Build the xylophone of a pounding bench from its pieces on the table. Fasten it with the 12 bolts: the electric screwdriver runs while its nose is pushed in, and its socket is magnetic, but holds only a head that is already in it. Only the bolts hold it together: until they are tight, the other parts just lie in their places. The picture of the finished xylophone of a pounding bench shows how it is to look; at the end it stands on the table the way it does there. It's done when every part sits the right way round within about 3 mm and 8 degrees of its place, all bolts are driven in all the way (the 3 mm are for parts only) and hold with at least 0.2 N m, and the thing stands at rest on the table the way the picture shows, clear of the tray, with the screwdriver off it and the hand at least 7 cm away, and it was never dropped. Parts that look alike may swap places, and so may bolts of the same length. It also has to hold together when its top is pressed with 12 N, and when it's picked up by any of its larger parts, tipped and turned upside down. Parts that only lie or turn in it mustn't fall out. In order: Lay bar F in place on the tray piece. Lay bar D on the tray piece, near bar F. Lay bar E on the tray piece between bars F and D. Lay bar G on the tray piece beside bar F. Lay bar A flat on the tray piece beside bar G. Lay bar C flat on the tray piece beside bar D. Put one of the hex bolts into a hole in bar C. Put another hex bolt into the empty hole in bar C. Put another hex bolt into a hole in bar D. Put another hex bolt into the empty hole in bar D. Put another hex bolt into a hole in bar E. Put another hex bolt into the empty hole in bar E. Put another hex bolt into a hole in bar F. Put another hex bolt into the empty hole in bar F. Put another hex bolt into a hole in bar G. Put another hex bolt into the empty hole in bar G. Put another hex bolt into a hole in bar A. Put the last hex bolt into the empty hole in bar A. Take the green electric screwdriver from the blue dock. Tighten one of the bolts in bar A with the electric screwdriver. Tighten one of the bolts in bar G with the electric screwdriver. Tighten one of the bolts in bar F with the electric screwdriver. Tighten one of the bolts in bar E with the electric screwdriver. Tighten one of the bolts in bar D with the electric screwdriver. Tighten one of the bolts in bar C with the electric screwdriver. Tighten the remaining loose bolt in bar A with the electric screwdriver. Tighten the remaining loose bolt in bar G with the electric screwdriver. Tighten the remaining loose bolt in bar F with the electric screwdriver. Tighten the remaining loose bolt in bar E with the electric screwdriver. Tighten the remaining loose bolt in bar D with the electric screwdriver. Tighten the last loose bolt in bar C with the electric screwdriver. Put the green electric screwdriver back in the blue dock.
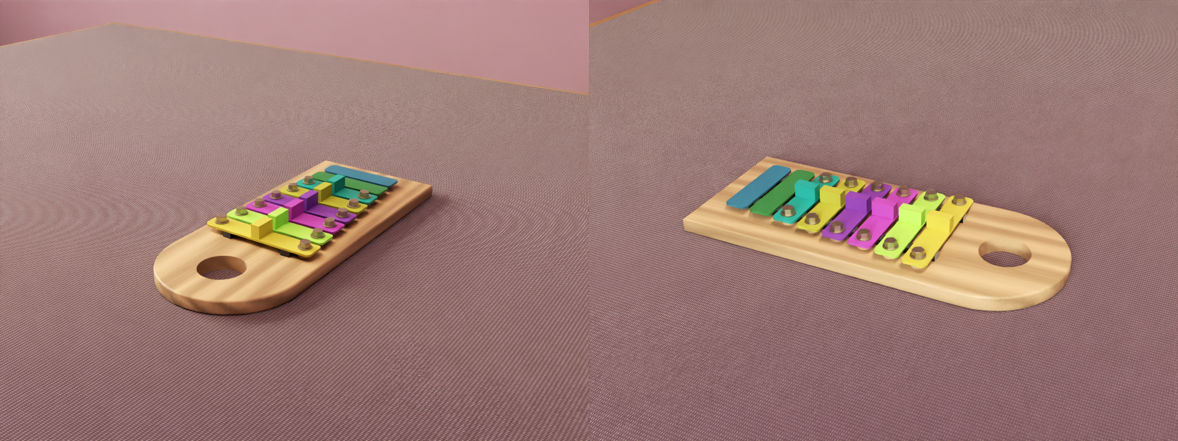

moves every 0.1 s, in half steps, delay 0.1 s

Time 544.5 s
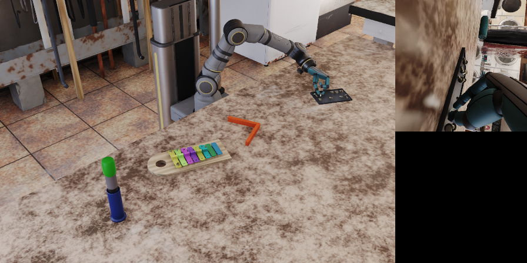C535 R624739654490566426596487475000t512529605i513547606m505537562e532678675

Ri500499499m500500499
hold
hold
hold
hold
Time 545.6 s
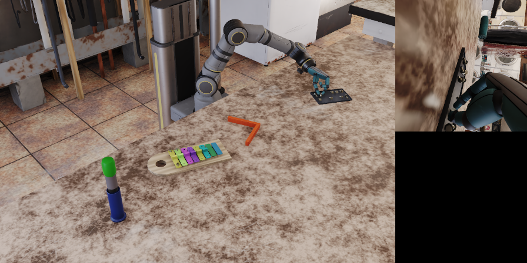C535 R624739654490566426596487475000t512529604i513547605m505537561e532678675

hold
hold
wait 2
Rt501502500
hold
hold
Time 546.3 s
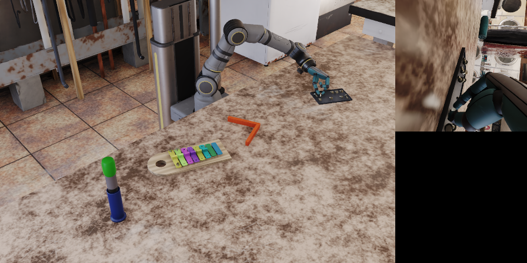C535 R624739654490566426596487475000t513529604i513547605m505537561e532678675

hold
hold
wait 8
R501496498
R501494498
R499490497503500499500
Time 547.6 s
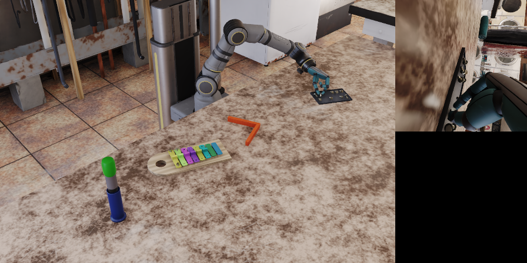C535 R624738654490566426596487475000t513529604i513547605m505537561e532678675

R498484499506500501500
R499480497514500504500
R499476495522498506500
R496474491529498506500
R497472486535500504500
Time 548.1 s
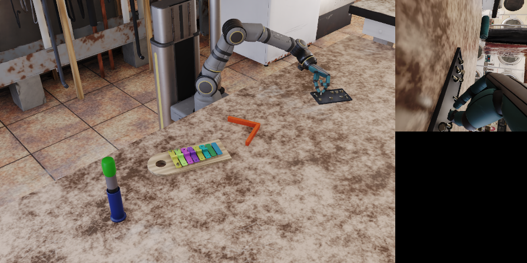C535 R624736653489571430596490474000t513529604i513547605m505537561e531677675

R494474475535502504500
R489474463533506503500t500502500
R482478448527510502500
R479480434521514501500
R475484422514518499500
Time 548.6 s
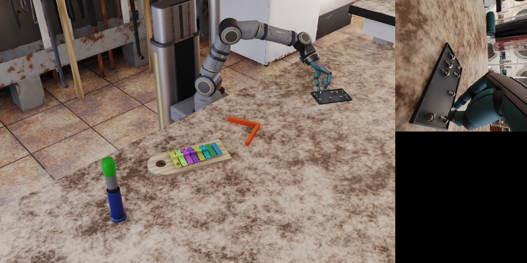C535 R622731648485585450595499470000t513529605i513547605m505537561e526675672

R472484414511520497500i500499500
R470486410509520496500
R470486410508520495500
R468486409507520497500
R470486410507520497500t499501499
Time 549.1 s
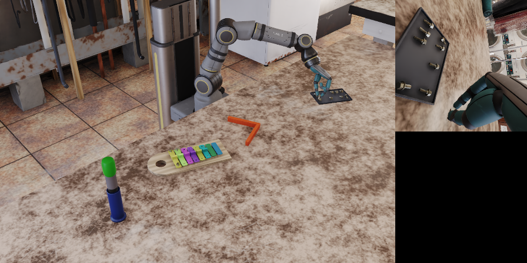C535 R616728631480589459590500457000t513530605i513548606m505537561e523675670

R470486410507520497500
R470488410508520495500
R470486410506520494500t500502500i500498500
R469486412506520494500
R465488414506520494500
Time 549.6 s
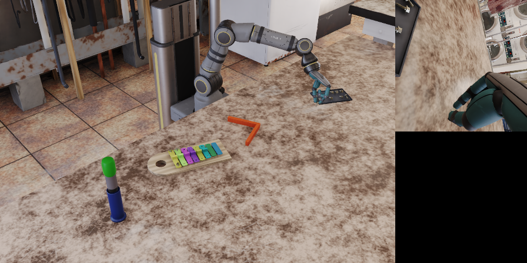C535 R611726615478591465584500446000t512529604i513548606m505537561e523675667

R460490415506520494500t501503499i501497499
R454492421506518494500
R447492424506518494500
R443494428506520494500
R436496431506520494500
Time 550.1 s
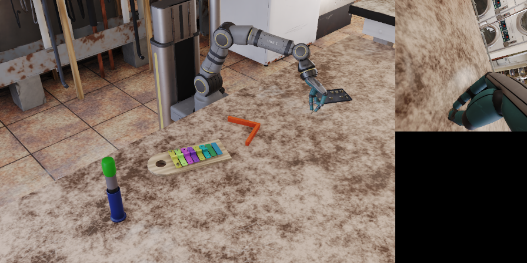C535 R603724598477593472576500435000t513530604i514547606m505536561e522676663

R431498436506520494500t500501500i500498499
R430500437506518494500i500499500
R511500509499496502500
hold
hold
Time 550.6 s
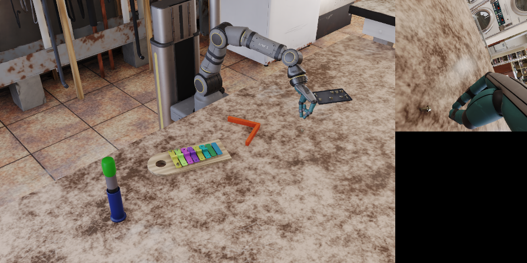C535 R591724587478595478568499427000t513532604i514544605m505536561e519675662

hold
hold
hold
hold
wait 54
R494500506501500498500
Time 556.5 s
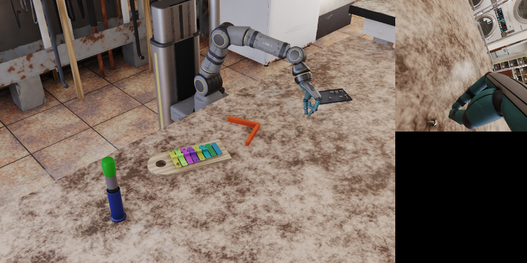C535 R596724592477594476572500430000t513532604i514544605m505536561e521675662

R486500515504498498500t500497500i499503500m500500501
R472500532507496492500t500495501i499506500
R458500552511492490500i499507500m500500502
R440500573514488488500m500500501
R425500590518486485500
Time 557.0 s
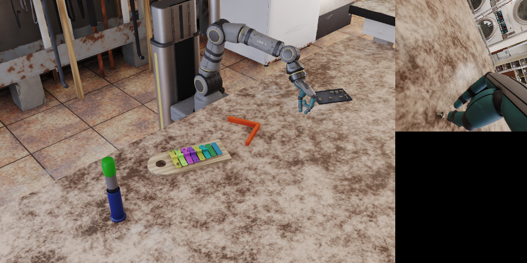C535 R590724599483596480574499433003t513528605i513550605m505537562e513672670

R419500596522484483500
R423502594526484480500
R440502581530482481500
R460502567533480480500
R480502549536476479500
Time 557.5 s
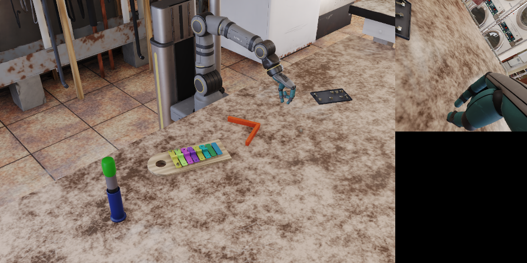C535 R578724616496600493581499441004t513527605i513551605m505537562e500671685

R497502536537474478500
R508502526538474479500
R514504520540474480500
R521504512539474481500
R529506506538476483500
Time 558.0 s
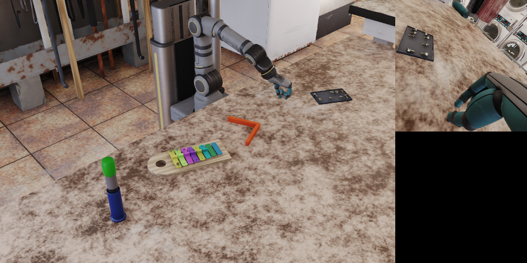C535 R578725624510597522591500458004t513527605i513551605m505537562e498671682

R547506495537478485500
R567504482533480487500
R588504466529482490500
R605504453526484492500
R619506445523486493500
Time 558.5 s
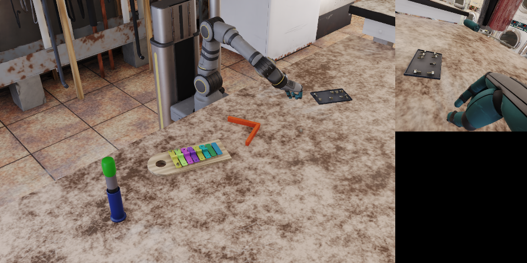C535 R590725622513589543595500470004t513527605i513551605m505537562e510672671

R625504439523486493500
R621504442520488493500
R610504445520490493500
R588506457516492496500
R563504468512496496500
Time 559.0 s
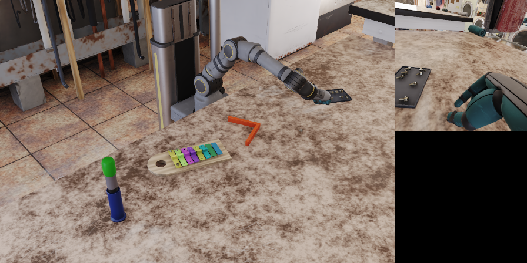C535 R614726611511581557598501480004t513527605i513551605m505537562e532685650

R539502481507498497500
R521500489
R508500495
hold
hold
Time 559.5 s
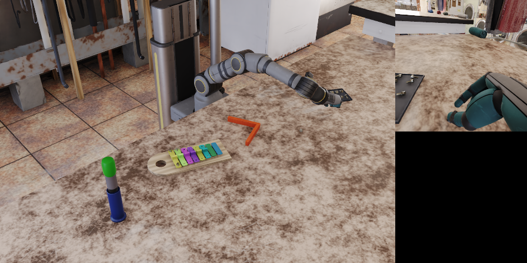C535 R621726608511579561598500481004t513527605i513551605m505537562e539695642

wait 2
B500499500
B500492500
B500479500
B500464500
B500452500
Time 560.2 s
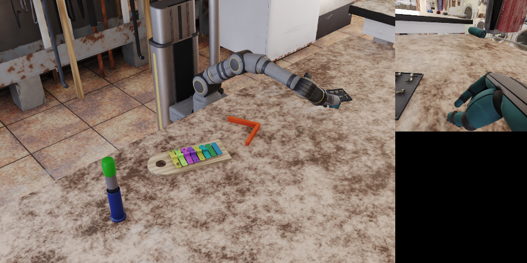C535 R617726604511579561598500481004t513527605i513551605m505537562e532695636

B500444500
B500441500
B500443499
B500449499
B500459500
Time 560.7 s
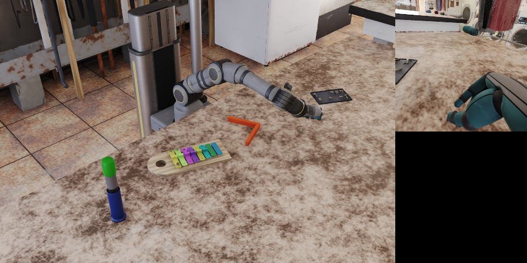C535 R594726584512579561598500481004t513527605i513551605m505537562e510695617

B500472500
B500487500
hold
hold
hold
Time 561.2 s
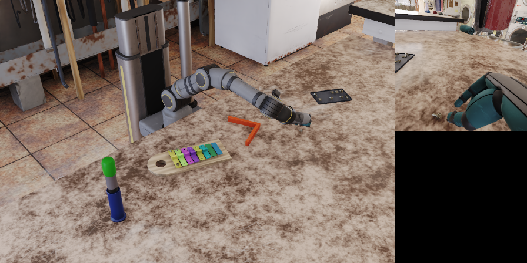C535 R587726578512579561598500481004t513527605i513551605m505537562e505695612

hold
hold
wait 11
R490498506
R478498513
R457498525
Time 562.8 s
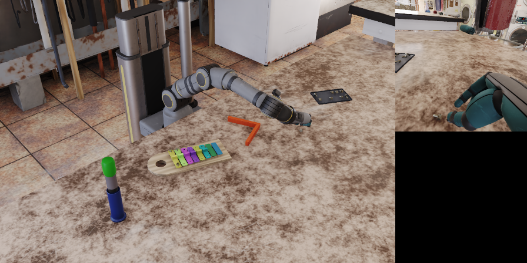C535 R586726578512579561598500481004t513527605i513551605m505537562e504693613

R435500538
R414500551
R396502561
R387502568
R385502568
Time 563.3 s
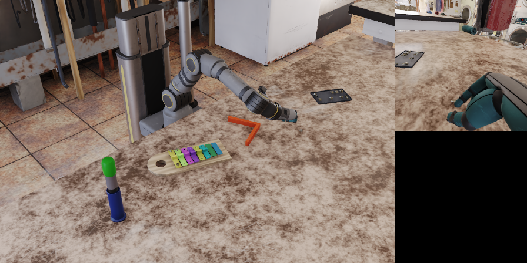C535 R574726586512579561598500480004t513527605i513551605m505537562e494682622

R401504560
R424506545
R467508520
R509508493
R554506465
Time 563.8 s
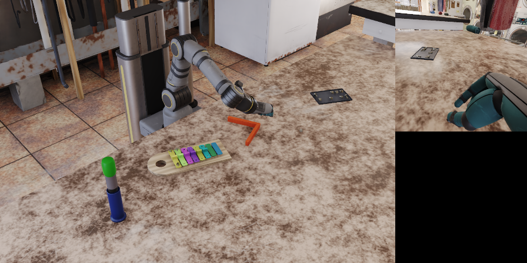C535 R556728597512579560598500480004t513527605i513551605m505537562e482674634

R587504447500498500500
R606504435
R614504431
R609504435
R599502440
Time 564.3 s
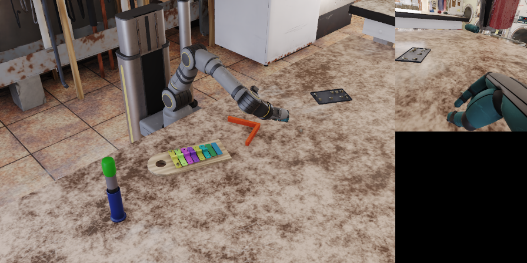C535 R571728587511579561598501482004t513527605i513551605m505537562e493681622

R576502455
R554500467
R532500482
hold
hold
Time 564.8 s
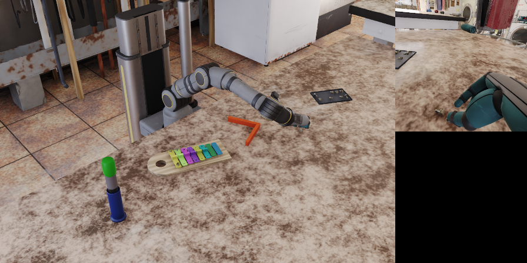C535 R586729578511579561598500482004t513527605i513551605m505537562e504694612

hold
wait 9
R501500498
hold
hold
hold
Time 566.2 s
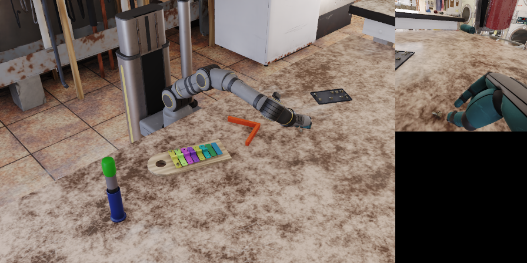C535 R587729578511579561598500482004t513527605i513551605m505537562e505695611

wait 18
R500504504507502497500
R502512508516502493500
R505522515526504488500
R507530520535504484500
R507536523539504481500
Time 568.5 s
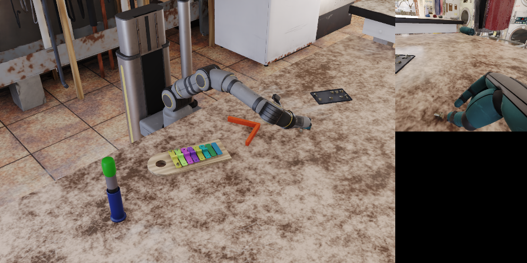C535 R588731579514574566598498480004t513527605i513551605m505537562e504695611

R507538523537504480500
R506536517528504484500
R503532511e506510494
R501522505508500495500
R501516503
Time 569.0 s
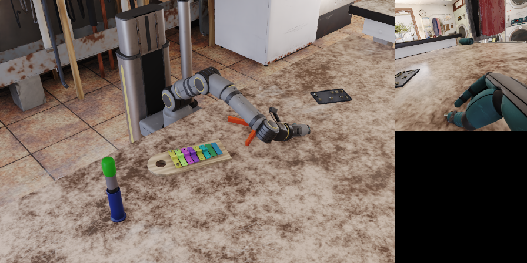C535 R590738584524555580597492476004t513527605i513551605m505537562e503697608

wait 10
R500500500
hold
R500502500
hold
hold
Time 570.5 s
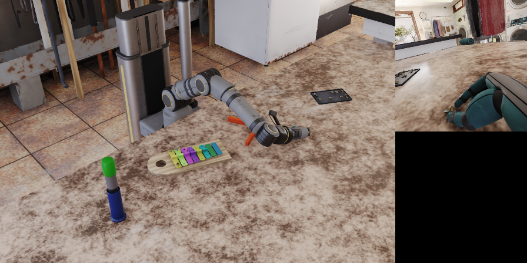C535 R590740584524554580597491477004t514527605i513551605m505537562e504698608

hold
Rt499499499
Rt498499499
hold
hold
hold
Rt498500500
hold
Rt497500501
hold
hold
hold
hold
Rt497499500
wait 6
Rt496499499
hold
hold
Rt496499500
R499500497
hold
hold
hold
hold
R498500499502502508500
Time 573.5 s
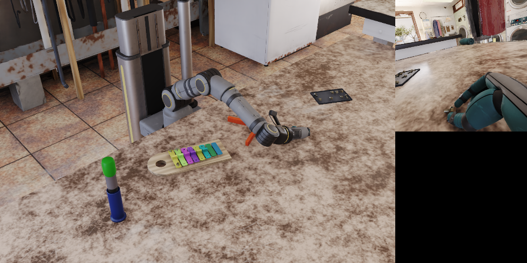C535 R590739584524554580597491477004t513527604i513551605m505537562e504698608

R501498498504502516500
R501498498504500516500
R500498500503500511500
R501500503
R500500507t499499500
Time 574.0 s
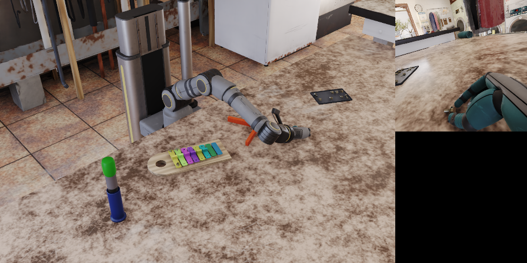C535 R590739584520554582597500476004t511527604i513551605m505537562e505699608

hold
R501500505t500499501
hold
Rt501499501
hold
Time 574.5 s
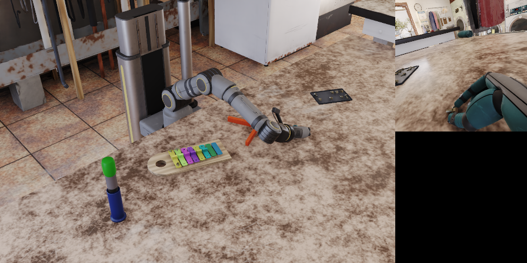C535 R590739585520554581597500476005t511527605i513551605m505537562e505698609

hold
hold
hold
Rt501500499
hold
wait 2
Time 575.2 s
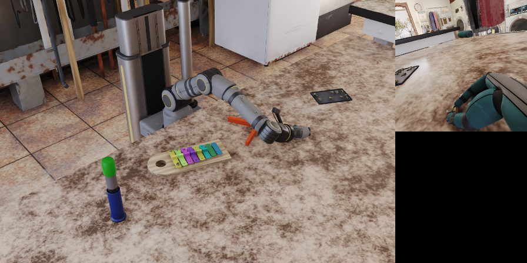C535 R590739585520554581597500476004t513527604i513551605m505537562e505698609

hold
Rt500501500
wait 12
R500498500
hold
hold
hold
R500500500
hold
R497500501
R495498501500508500500
R490496501500518500500
R489496503500518500500
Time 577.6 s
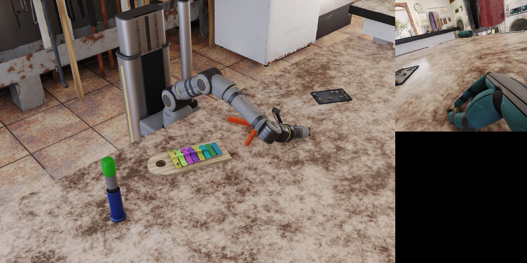C535 R590739585522554581597500474004t513527604i513551605m505537562e504696610

hold
R497500501
R503502499500502500500
hold
hold
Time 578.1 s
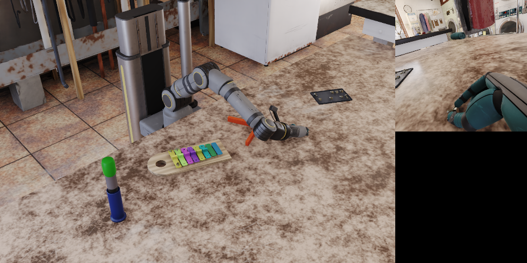C535 R589739586527554579595500467004t513527604i513551605m505537562e502693612

hold
hold
hold
hold
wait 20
R499502497498500492500
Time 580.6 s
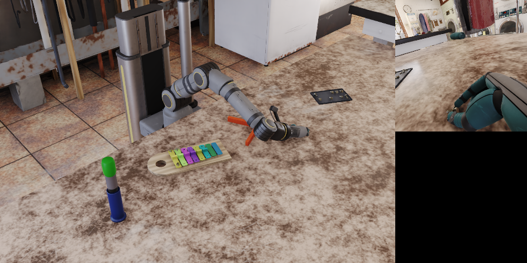C535 R590739586527554579595500467004t513527604i513551605m505537562e502693612

R499502497497500486500
hold
hold
hold
hold
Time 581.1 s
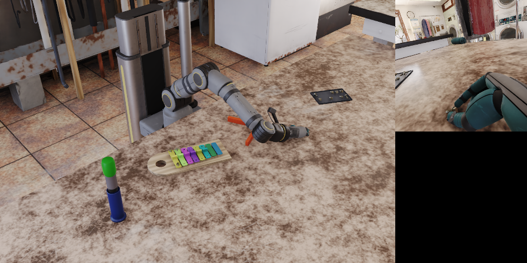C535 R590740585531554578594494467004t513527604i513551605m505537562e502693611

Rt499499500
Rt499504500i500496500
hold
Ri500496500
Rt499501500i500499500
Ri500498499m500500499
hold
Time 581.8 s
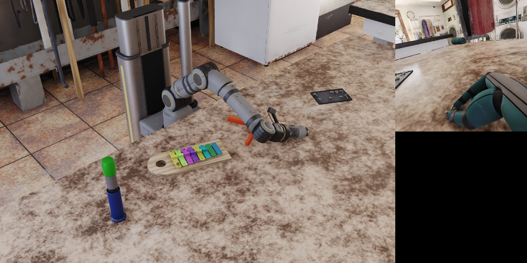C535 R590740585531554578594494467001t513529605i513549606m505537562e502693611

Rt499503499i500497499m500500498
Ri500498500
hold
hold
hold
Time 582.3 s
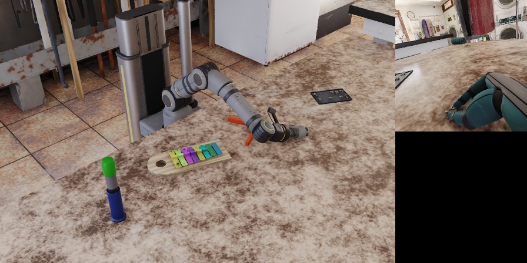C535 R590740585531554578594494467000t513529604i513548606m505537561e502693611

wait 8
R500500500498500499500
R500498500
R500494500495500501500
R499490502487502506500
R501486503477504512500t500502500
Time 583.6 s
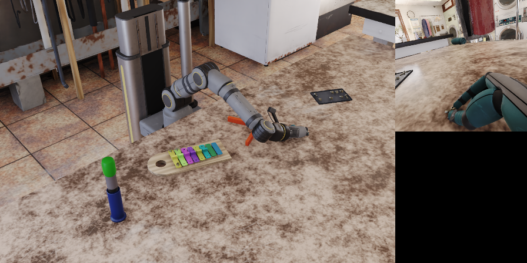C535 R590739585531555577594494467000t513530604i513548606m505537560e502693612

R500486504468504518500
R501486503462504521500
R501486505459502522500t501502499
R501484505457502521500
R501486505456502518500
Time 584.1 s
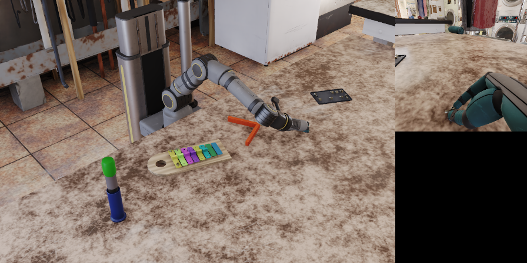C535 R590738586524575562594498466000t513530605i513548606m505537560e501688618

R501488505455502517500
R502492504456500516500
R501492505456500516500
R501492505456500516500
R501492505456500516500
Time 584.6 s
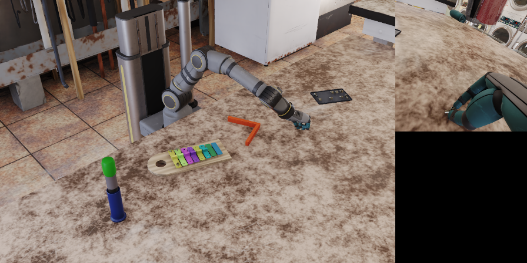C535 R590737586514593535594499466000t513530604i513548606m505537560e500683627

R501494505460500513500
R502496504466500510500
R502500504477500507500
R501504503
R501506503
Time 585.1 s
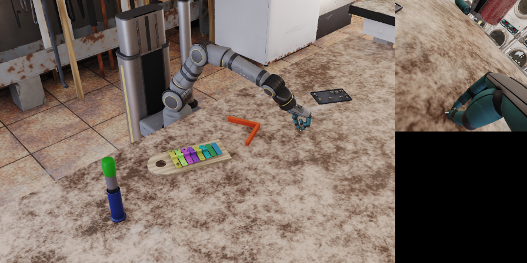C535 R590736586506599511594498466000t513530604i513548606m505537560e499680633

R500506504
hold
Rt500501500
hold
hold
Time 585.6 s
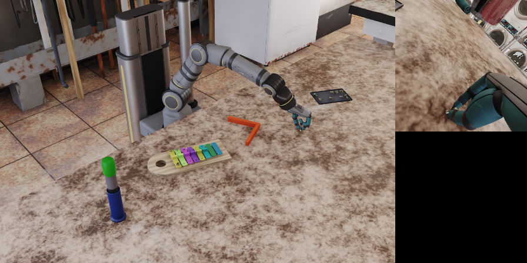C535 R590736587506599511594498466000t513530604i513548606m505537560e499680634

hold
hold
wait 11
R498502499
R499500497
R499494497
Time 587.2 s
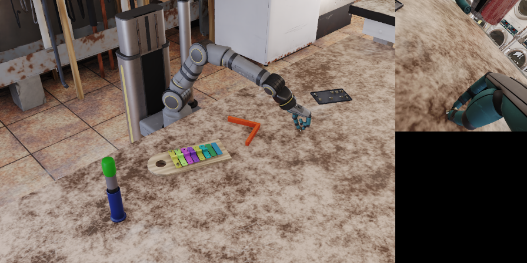C535 R590736587506599511594498466000t513530604i513548606m505537560e499680634

R497486498
R490474494
R480462490500502500500
R469456486
R457452482500504500500
